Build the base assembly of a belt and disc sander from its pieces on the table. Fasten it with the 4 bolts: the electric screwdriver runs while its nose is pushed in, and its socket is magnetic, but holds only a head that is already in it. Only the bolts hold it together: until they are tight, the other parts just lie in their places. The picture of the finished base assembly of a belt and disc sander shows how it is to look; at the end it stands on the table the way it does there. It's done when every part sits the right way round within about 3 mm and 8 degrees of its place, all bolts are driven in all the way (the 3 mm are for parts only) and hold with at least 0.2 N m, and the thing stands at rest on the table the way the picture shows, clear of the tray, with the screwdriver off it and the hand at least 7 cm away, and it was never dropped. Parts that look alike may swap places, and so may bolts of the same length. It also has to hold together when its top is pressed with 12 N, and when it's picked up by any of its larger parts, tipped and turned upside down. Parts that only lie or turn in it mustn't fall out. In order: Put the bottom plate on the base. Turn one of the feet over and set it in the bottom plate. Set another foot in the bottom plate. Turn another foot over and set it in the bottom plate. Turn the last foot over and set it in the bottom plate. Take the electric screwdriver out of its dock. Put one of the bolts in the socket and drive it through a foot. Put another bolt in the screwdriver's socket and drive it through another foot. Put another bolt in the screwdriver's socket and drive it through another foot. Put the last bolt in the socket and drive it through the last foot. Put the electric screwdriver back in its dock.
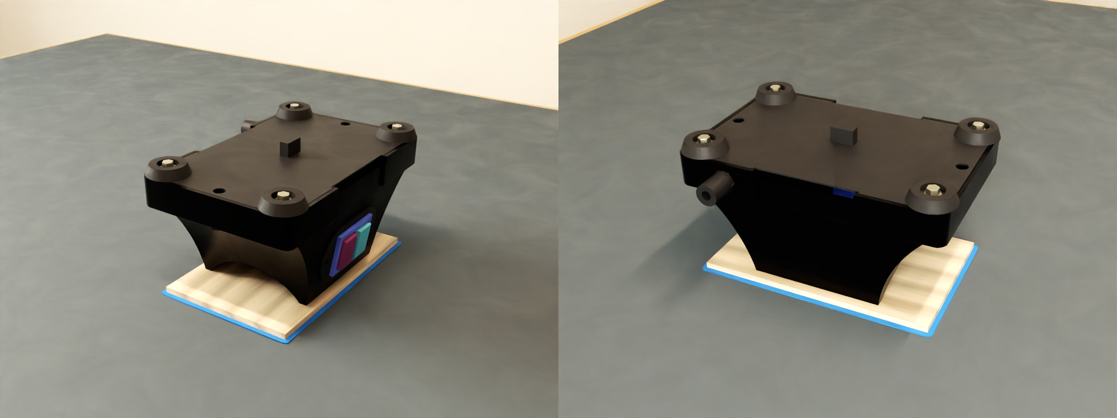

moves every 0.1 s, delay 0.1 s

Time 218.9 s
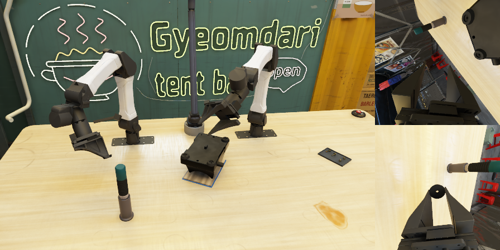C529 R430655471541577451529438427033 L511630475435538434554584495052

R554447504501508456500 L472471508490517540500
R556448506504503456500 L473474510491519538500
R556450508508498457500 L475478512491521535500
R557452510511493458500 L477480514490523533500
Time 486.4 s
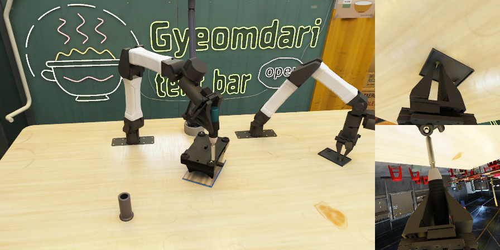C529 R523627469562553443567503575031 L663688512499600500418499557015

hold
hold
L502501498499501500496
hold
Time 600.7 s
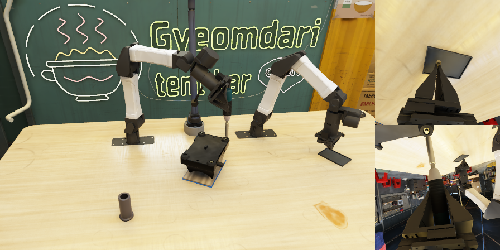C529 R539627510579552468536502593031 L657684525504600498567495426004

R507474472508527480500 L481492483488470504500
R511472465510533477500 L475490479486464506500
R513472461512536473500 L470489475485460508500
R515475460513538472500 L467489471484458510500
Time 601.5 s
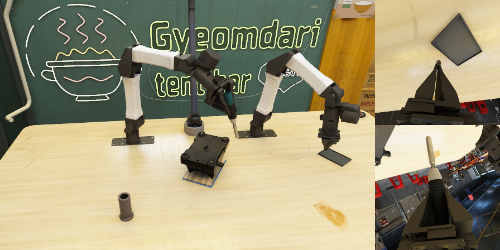C529 R542624495566544439575470559031 L643678513500597476597495477004

R511481476505523476500 L456487473488458521500
R511482481503518480500 L455487474490459523500
L455487475491459525500
R508484490 L455486476493460526500
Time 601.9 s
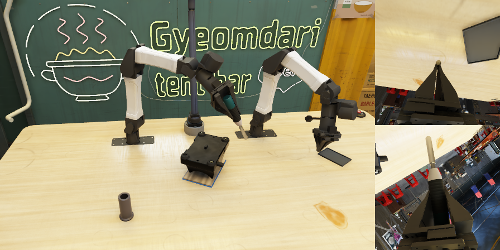C529 R543624490558540429580455540031 L631674507494593465599511512004

L455486477495461528500
L454486479496462529500
L454486481498464530500
L453486482500465532500
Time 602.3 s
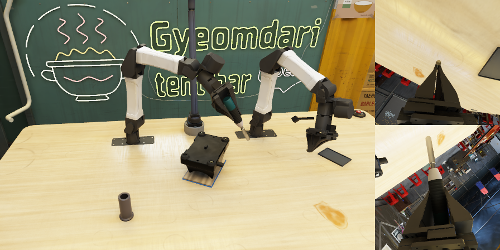C529 R543624489556539427580453537031 L619671501486589457584533542004

L453486483502466533500
L452486484504467534500
L450485485506468534500
L449484486508469534500
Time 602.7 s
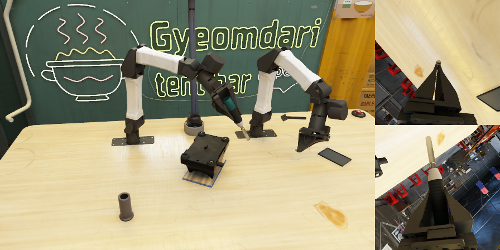C529 R543624489556539427580453537031 L608669498476585454560551562004

L449484486511470534500
L450484486513471535500
L450484487516473535500
L450483489517474535500
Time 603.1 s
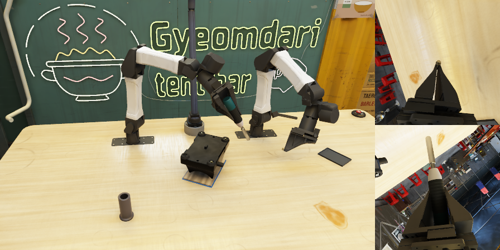C529 R543624489556539427580453537031 L591666495461580454522557579004

L451482491519475535500
L452481493521476535500
L452481494524478534500
L453481495525480532500
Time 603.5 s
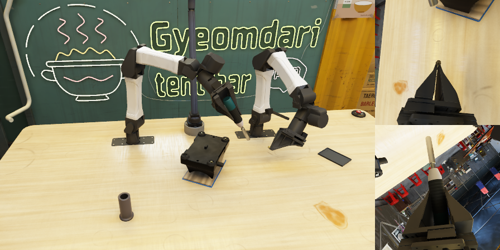C529 R543624489556539427580453537031 L577663494446573458489544589004

L457482496524483529500
L463484497521486524500
L471485497515490518500
L479487497509494512500
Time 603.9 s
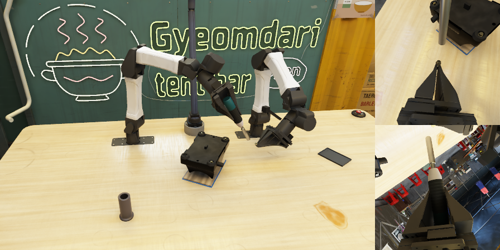C529 R543624489556539427580453537031 L565659494435567464471521593004

L488490496504497507500
hold
hold
hold
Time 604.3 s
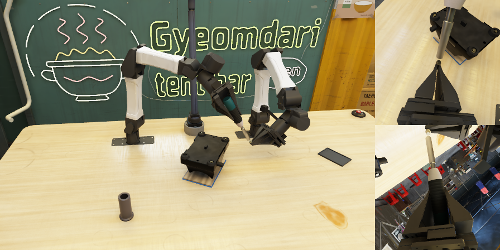C529 R543624489556539427580453537031 L560657493430564467466511593004

L499496498
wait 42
L499496499499500501500
L498495499499501501500
L497495499498501500500
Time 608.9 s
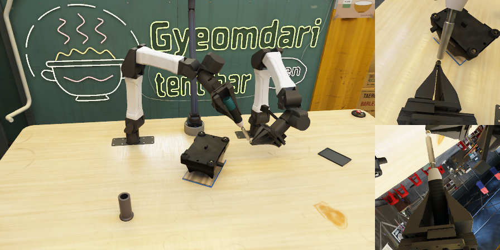C529 R544624489556539427580453537031 L560656493430564467466511593004

L497494499
L497495500499501500500
L498496500499501500500
hold
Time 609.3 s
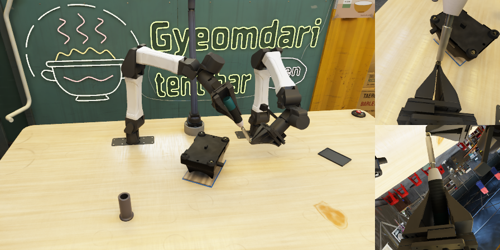C529 R544624489556539427580453537031 L559655493430563466467513593004

hold
hold
hold
hold
hold
hold
hold
hold
hold
hold
hold
hold
hold
hold
hold
hold
R506484495
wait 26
L499498500
L498498500
L497497500
R506485496 L497496500500500501500
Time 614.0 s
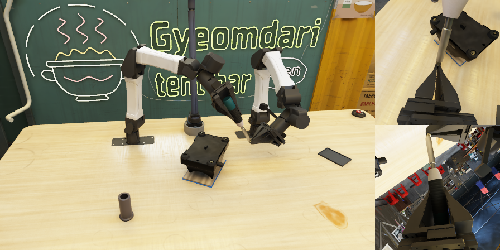C529 R544624489556539427580453537031 L558655493430563467467513594004

R507492499500500495500 L495490500499501504500
R507501503502499497500 L493483500497502508500
R506509507504497500500 L490477500495503512500
R505516511506495503500 L488471500493504515500
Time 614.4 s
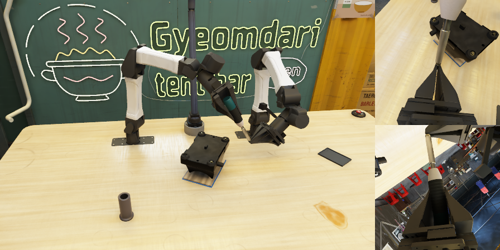C529 R544624489557539427580453537031 L558654493430563467468514594004

R503517510 L488470501
hold
R502515509 L488471500
R502512508 L490476500
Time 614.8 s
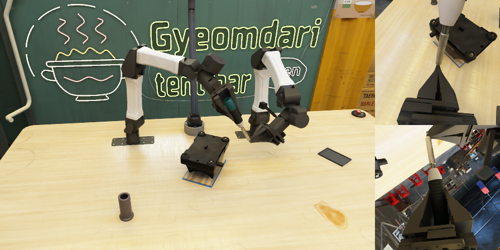C529 R544625489557540428580452537032 L558653493429561466468514594001

R503505505502498500500 L493482500496502510500
R503496501500499497500 L496489501497502506500
R504487497498501494500 L498496501499501502500
R504481494497502492500 L500502501501500499500
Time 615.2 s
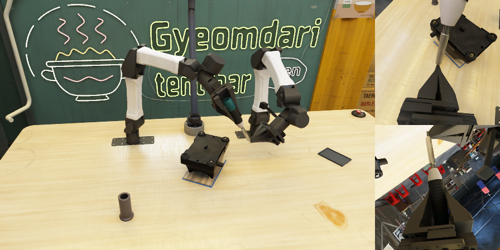C529 R544625489557540428580452536031 L558653493429562466467513593000

R504480494497502492500 L500503501501500499500
R505481495497502492500
hold
hold
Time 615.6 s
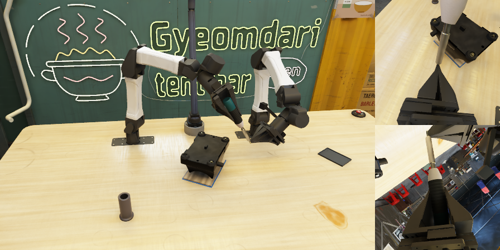C529 R544624489556539427580452536031 L558654493430563466467513593000

hold
hold
hold
hold
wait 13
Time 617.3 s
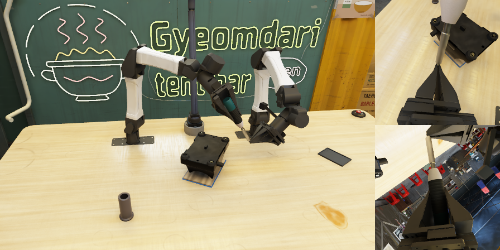C529 R544624489556539427580452536031 L558654493430563466467513593002

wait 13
L500500502500501500515
L500500502500501500514
hold
hold
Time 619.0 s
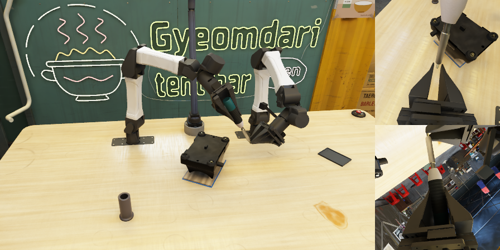C529 R544624489556539427580452536031 L558654493430563466467513593016

L499500501
hold
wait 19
L502498502499499500500
L506496504497497499500
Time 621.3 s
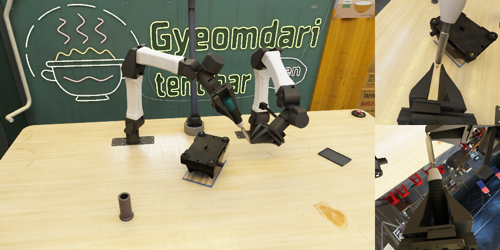C529 R544624489556539427580452536031 L558654493430563466467513593016

R505482496497501493500 L511492506495496498500
R502481494496499495500 L515490507493494497500
R495480492494497499500 L518490507490496493500
R485480489492494503500 L521492508485500485500
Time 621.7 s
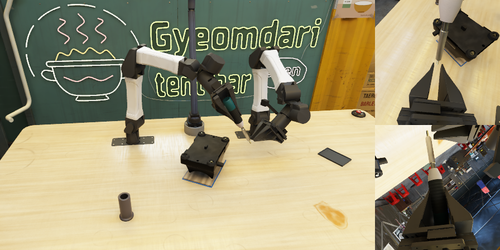C529 R543624488556539427580452536031 L562652494433562459462519591016

R473480487491491508500 L524496508483506477500
R463484487491489512500 L525502509482511470500
R457490489491488515500 L526506508483516466529
R453495492491486516500 L525510509485519464500
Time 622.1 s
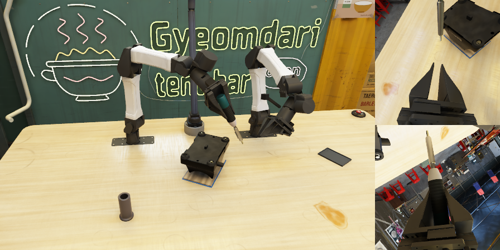C529 R533619483557539427582463544031 L569649495446567450472542586031

R452498494491486517500 L525513509487522463500
R452499496491485517500 L525515509489525463500
R453499497491485516500 L524517508492527464500
R452500498491485516500 L524517508494529464500
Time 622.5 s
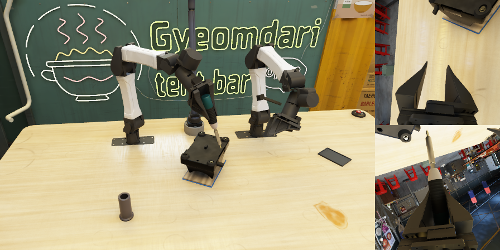C529 R517620480556544430582480554031 L575650496459576450505557582045

R454501499491485516500 L523517509496531465500
R457501500492485515500 L522517510498533466500
R464501501492486513500 L522517510500534468500
R474500502494488510500 L522517510501535469500
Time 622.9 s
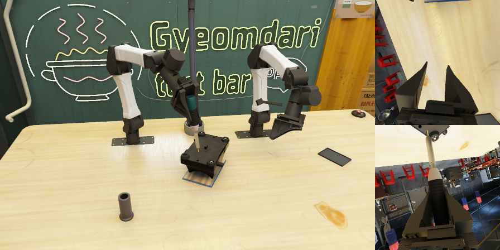C529 R502622479556549433578495562031 L580654497471585456544553573045

R484500503495490507500 L521517510503536470500
R492498503 L521516510504537472500
R497497502 L520515510505538473500
L520514510506539474500
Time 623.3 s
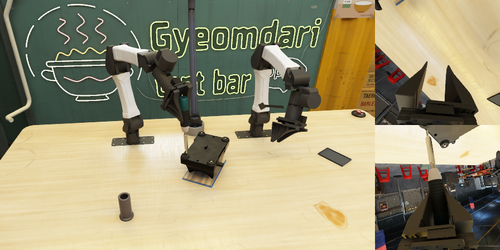C529 R497623480557551436574501567031 L584657497479591465573539556045

R501493499 L519513510507539475500
L519512509508538477500
L518510508508536479500
L516508508508533482500
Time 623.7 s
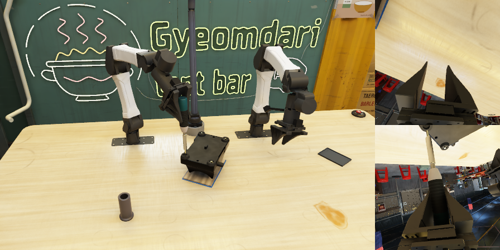C529 R496624480557552437573502568031 L588661499490597477596516525045

L513505507507528485500
L510504506506521489500
L508502505505515492500
hold
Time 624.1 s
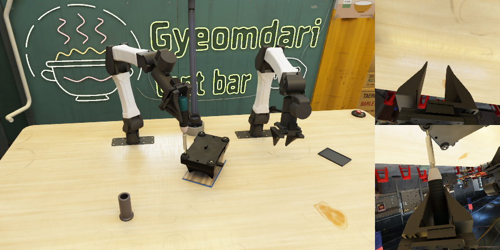C529 R496624480557552437573502568031 L590663500497599484600504503045

hold
hold
hold
hold
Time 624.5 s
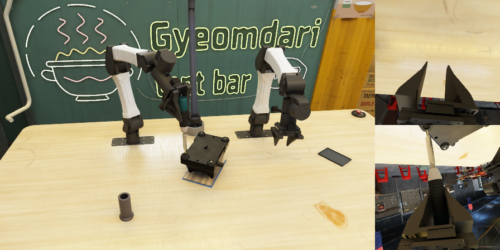C529 R496624480557552437573502568031 L591663500498599485600502499045

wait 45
R504492497
R504493497
R505495497
R507497495497500498500
